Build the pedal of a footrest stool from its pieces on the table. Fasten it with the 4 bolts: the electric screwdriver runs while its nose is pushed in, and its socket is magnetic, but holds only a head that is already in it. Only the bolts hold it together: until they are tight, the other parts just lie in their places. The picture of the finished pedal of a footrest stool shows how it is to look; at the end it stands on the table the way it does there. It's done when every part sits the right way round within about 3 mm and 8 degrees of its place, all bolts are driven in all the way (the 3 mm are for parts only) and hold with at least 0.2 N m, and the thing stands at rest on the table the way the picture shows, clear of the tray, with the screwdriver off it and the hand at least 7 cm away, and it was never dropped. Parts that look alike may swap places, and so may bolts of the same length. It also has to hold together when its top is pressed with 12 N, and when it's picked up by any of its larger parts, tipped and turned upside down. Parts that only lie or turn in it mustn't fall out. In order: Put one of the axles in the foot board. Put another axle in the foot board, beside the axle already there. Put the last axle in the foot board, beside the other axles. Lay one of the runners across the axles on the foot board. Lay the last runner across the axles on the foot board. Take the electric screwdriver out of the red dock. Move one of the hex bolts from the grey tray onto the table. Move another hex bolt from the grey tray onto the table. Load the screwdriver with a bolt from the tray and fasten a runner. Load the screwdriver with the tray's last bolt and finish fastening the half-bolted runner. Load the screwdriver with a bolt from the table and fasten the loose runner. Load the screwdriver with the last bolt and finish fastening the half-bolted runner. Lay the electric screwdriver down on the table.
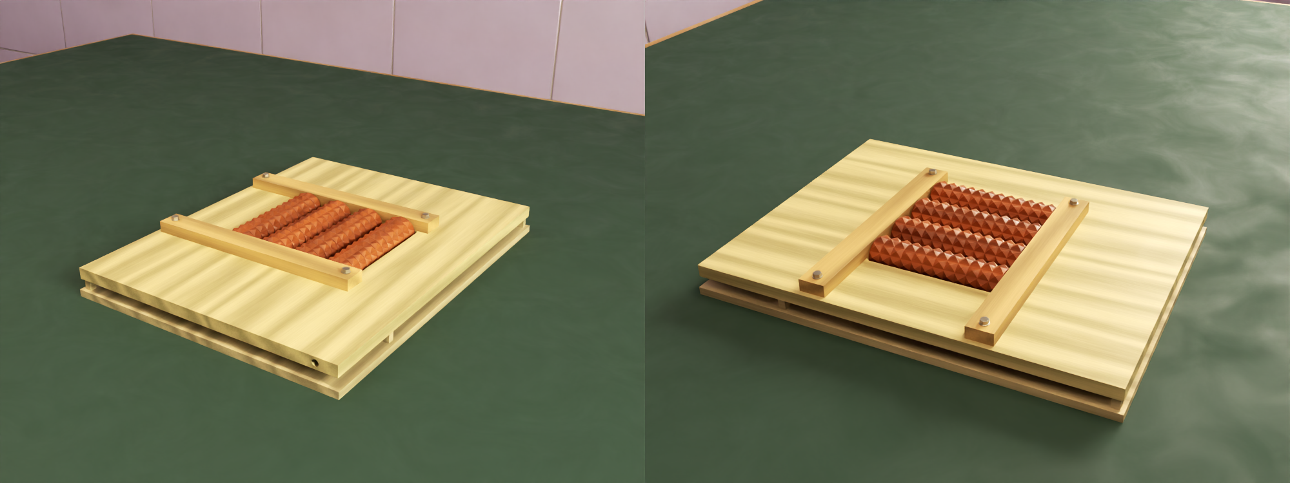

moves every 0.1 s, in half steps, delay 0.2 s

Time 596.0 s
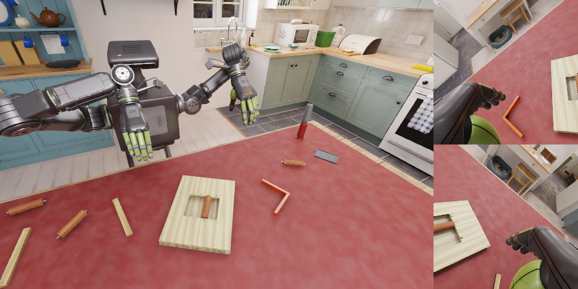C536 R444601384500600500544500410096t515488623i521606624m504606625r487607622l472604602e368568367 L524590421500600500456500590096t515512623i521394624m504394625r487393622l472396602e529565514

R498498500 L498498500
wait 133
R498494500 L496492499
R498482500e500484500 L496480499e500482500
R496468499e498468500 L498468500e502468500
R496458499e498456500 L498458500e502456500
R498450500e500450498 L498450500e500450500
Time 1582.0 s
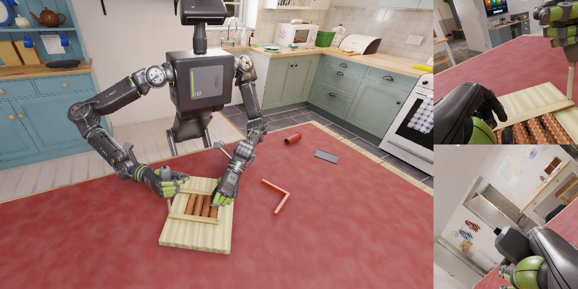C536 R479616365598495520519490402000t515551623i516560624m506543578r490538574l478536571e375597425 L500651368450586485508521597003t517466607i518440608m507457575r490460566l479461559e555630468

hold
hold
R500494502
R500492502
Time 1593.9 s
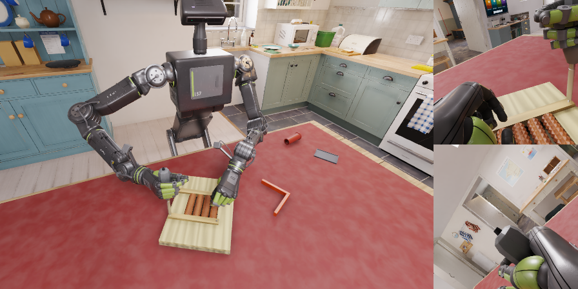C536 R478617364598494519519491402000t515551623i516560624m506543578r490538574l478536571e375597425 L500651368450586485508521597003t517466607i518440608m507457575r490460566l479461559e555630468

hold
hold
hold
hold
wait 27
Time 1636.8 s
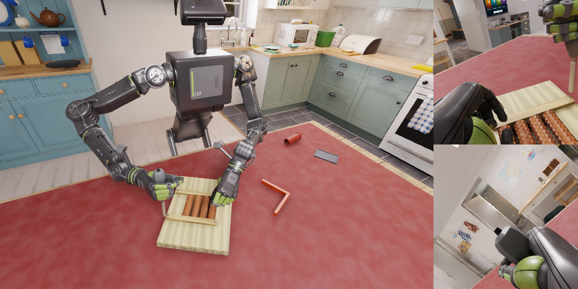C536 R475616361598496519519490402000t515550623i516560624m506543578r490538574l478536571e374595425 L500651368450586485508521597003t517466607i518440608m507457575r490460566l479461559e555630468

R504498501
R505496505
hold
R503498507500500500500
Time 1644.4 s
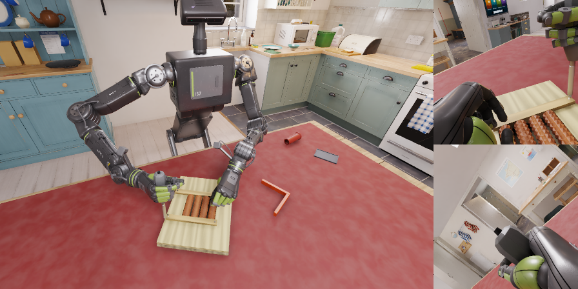C536 R475618361598495519519490402000t515551623i516560624m506543578r490538574l478536571e375596424 L500651368450586485508521597003t517466607i518440608m507457575r490460566l479461559e555630468

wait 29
Rt502516493
hold
hold
Rt502515493
hold
hold
hold
Ri502487495
hold
hold
hold
hold
hold
hold
hold
hold
hold
hold
hold
hold
hold
hold
R502500502t502514494
R502504502
R504506503
R504508503t502515494
R504510503
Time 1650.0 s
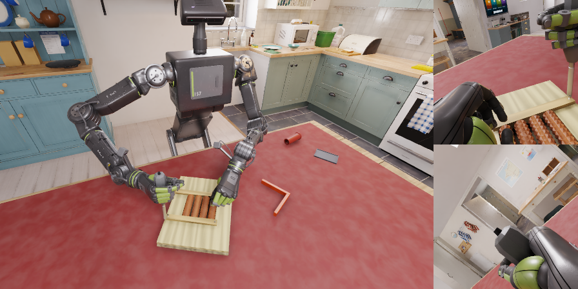C536 R475619361598495519518490402000t515550623i516560624m506543578r490538574l478536571e375597424 L500651368450586485508521597003t517466607i518440608m507457575r490460566l479461559e555630468

hold
R502508502
Rt502516493
R501506504
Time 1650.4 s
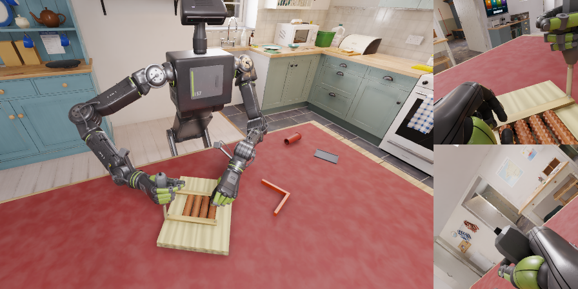C536 R476620361598496519519489402000t515550623i516560624m506543578r490538574l478536571e376598424 L500651368450586485508521597003t517466607i518440608m507457575r490460566l479461559e555630468

R501506504
hold
hold
R502508502
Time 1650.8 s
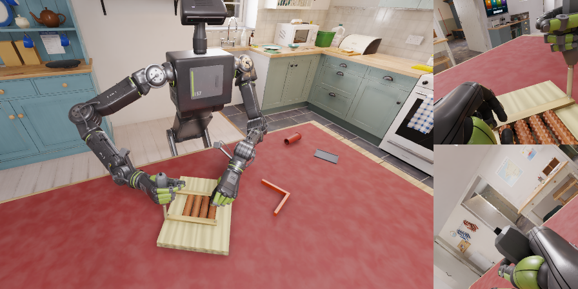C536 R476620361598496519519490402000t515550623i516560624m506543578r490538574l478536571e376598424 L500651368450586485508521597003t517466607i518440608m507457575r490460566l479461559e555630468

hold
hold
hold
hold
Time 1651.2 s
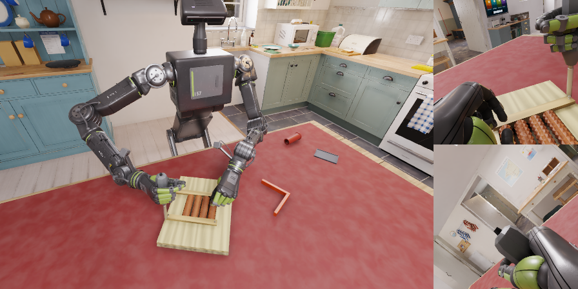C536 R476620361598496519519490402000t515550623i516560624m506543578r490538574l478536571e376598424 L500651368450586485508521597003t517466607i518440608m507457575r490460566l479461559e555630468

hold
R500508502
hold
hold
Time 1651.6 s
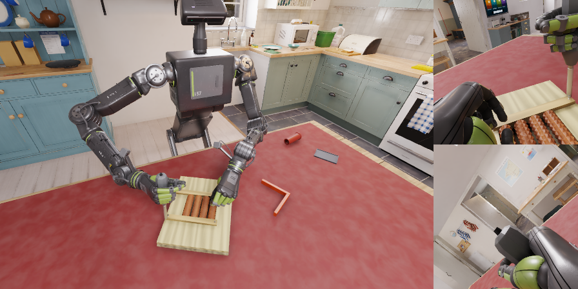C536 R476620361598496519519490402000t515550623i516560624m506543578r490538574l478536571e376598424 L500651368450586485508521597003t517466607i518440608m507457575r490460566l479461559e555630468

hold
hold
hold
hold
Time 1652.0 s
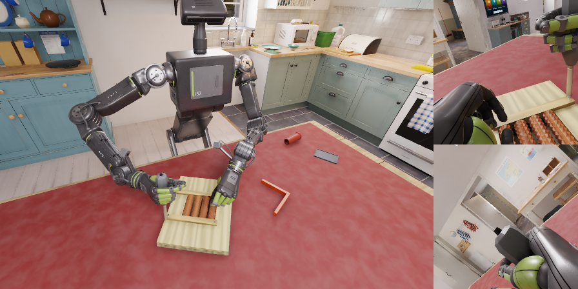C536 R476621361598496519519490402000t515550623i516560624m506543578r490538574l478536571e376598424 L500651368450586485508521597003t517466607i518440608m507457575r490460566l479461559e555630468

hold
hold
hold
hold
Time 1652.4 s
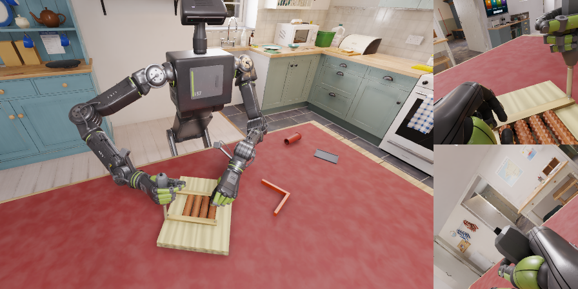C536 R476621361598496519519490402000t515550623i516560624m506543578r490538574l478536571e376598424 L500651368450586485508521597003t517466607i518440608m507457575r490460566l479461559e555630468

hold
hold
hold
hold
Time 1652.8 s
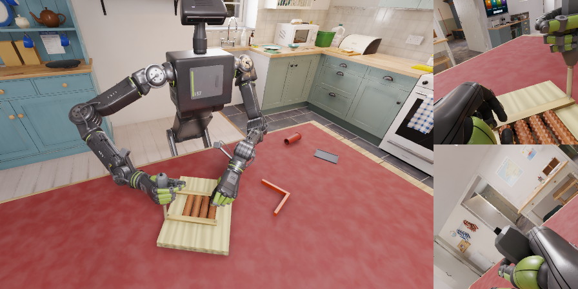C536 R476621361598496519519490402000t515550623i516560624m506543578r490538574l478536571e376598424 L500651368450586485508521597003t517466607i518440608m507457575r490460566l479461559e555630468

hold
hold
hold
hold
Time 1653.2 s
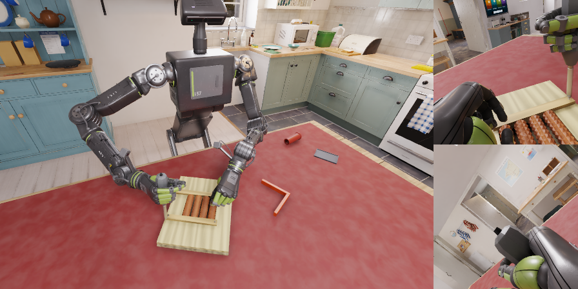C536 R476621361598496519519490402000t515550623i516560624m506543578r490538574l478536571e376598424 L500651368450586485508521597003t517466607i518440608m507457575r490460566l479461559e555630468

hold
R500508502
hold
hold
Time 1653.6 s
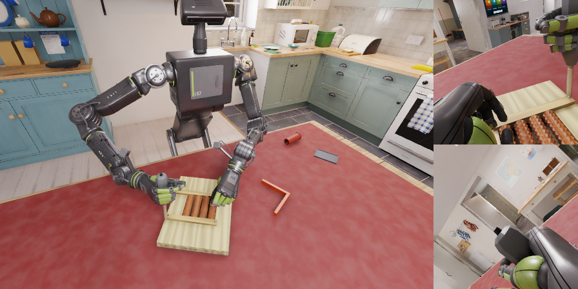C536 R476621361598496519519490402000t515550623i516560624m506543578r490538574l478536571e376598424 L500651368450586485508521597003t517466607i518440608m507457575r490460566l479461559e555630468

hold
hold
hold
hold
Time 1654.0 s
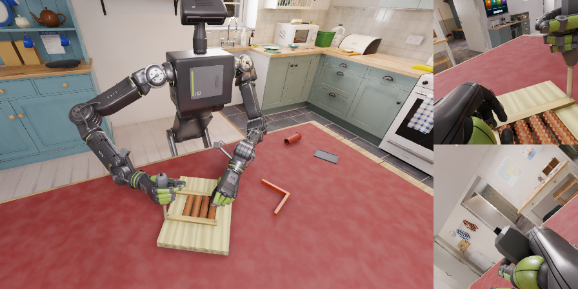C536 R476621361598496519519490402000t515550623i516560624m506543578r490538574l478536571e376598424 L500651368450586485508521597003t517466607i518440608m507457575r490460566l479461559e555630468

hold
hold
hold
hold
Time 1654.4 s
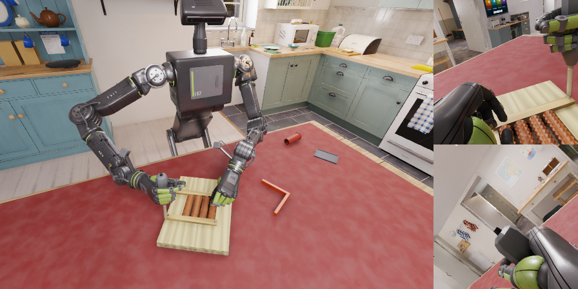C536 R476621361598496519519490402000t515550623i516560624m506543578r490538574l478536571e376598424 L500651368450586485508521597003t517466607i518440608m507457575r490460566l479461559e555630468

hold
hold
hold
hold
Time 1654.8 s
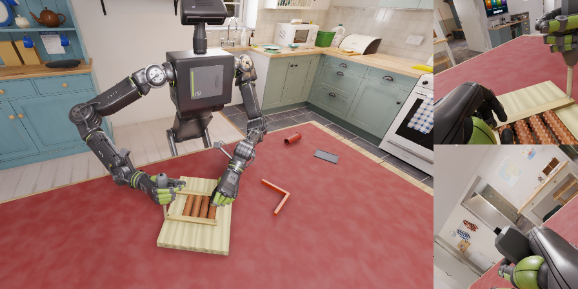C536 R476621361598496519519490402000t515550623i516560624m506543578r490538574l478536571e376598424 L500651368450586485508521597003t517466607i518440608m507457575r490460566l479461559e555630468

hold
hold
hold
hold
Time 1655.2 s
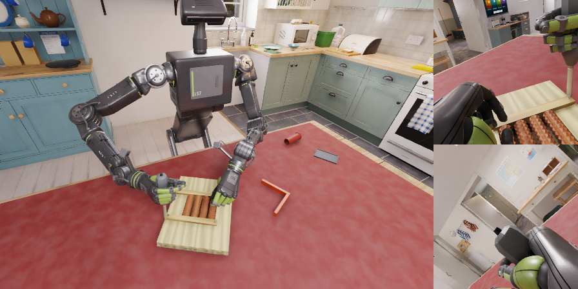C536 R476621361598496519519490402000t515550623i516560624m506543578r490538574l478536571e376598424 L500651368450586485508521597003t517466607i518440608m507457575r490460566l479461559e555630468

hold
hold
hold
hold
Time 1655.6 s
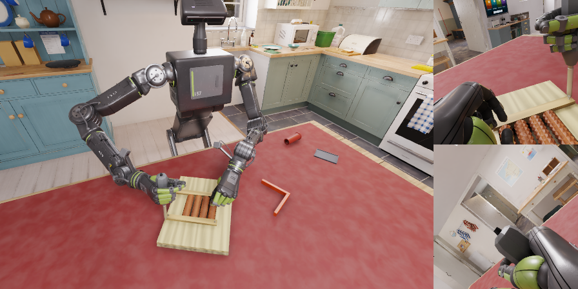C536 R476621361598496519519490402000t515550623i516560624m506543578r490538574l478536571e376598424 L500651368450586485508521597003t517466607i518440608m507457575r490460566l479461559e555630468

hold
hold
hold
hold
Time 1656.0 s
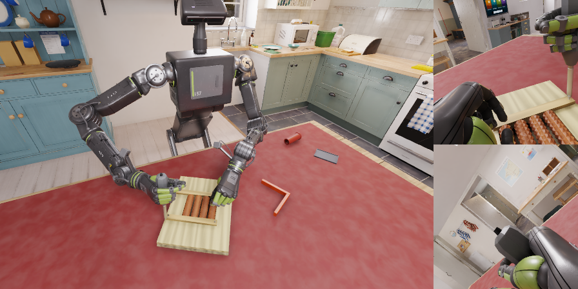C536 R476621361598496519519490402000t515550623i516560624m506543578r490538574l478536571e376598424 L500651368450586485508521597003t517466607i518440608m507457575r490460566l479461559e555630468

hold
hold
hold
Re504520509
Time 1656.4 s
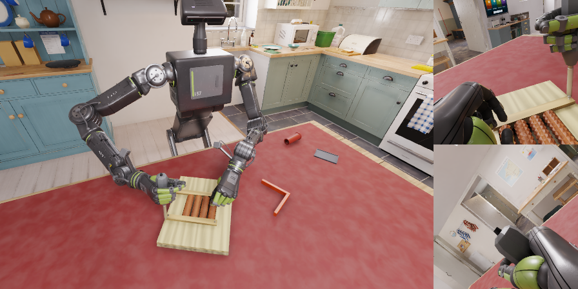C536 R476621361598496519519490402000t515550623i516560624m506543578r490538574l478536571e376598424 L500651368450586485508521597003t517466607i518440608m507457575r490460566l479461559e555630468

hold
hold
Rt501516493
hold
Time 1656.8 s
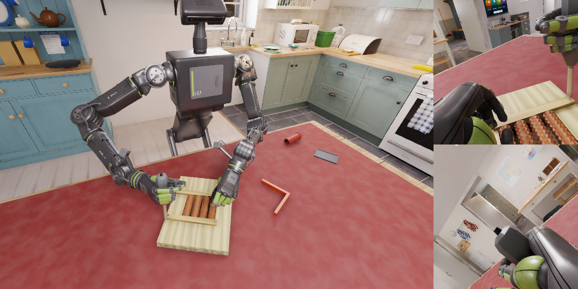C536 R476621361598496519519489402000t515550623i516560624m506543578r490538574l478536571e376600425 L500651368450586485508521597003t517466607i518440608m507457575r490460566l479461559e555630468

hold
hold
hold
hold
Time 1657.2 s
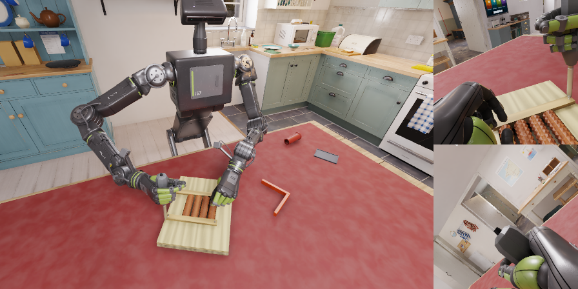C536 R476621361598496519519489402000t515550623i516560624m506543578r490538574l478536571e376600425 L500651368450586485508521597003t517466607i518440608m507457575r490460566l479461559e555630468

hold
hold
hold
hold
